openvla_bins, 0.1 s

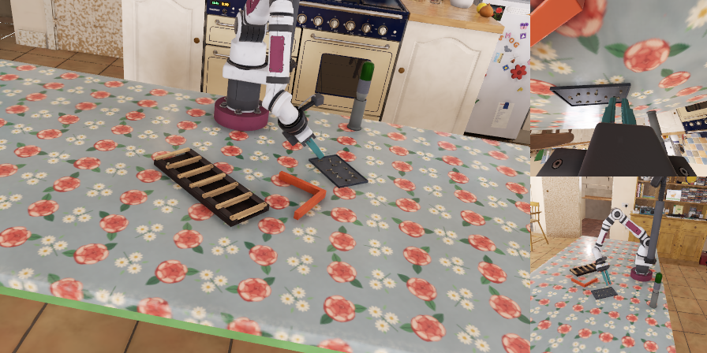R 142 -66 1315, 47 45 76, -43 -64 64, 10. Camera 644, 12 -85 -51

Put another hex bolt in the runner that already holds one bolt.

129 129 132 128 128 126 32
